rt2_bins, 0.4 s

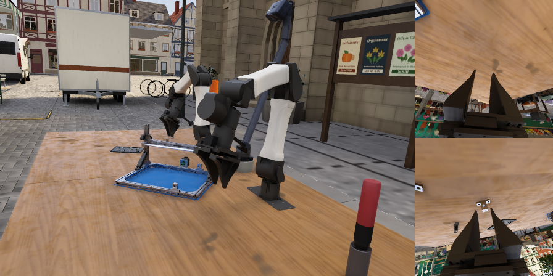R 166 -539 45, 46 21 -87, -26 96 10, 28. L 301 403 116, 32 13 -94, -35 94 1, 34. Camera 655 1112 408, -39 -90 -21, -92 39 5

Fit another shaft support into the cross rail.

0 130 132 128 120 91 128 161 128 128 128 128 128 128 140
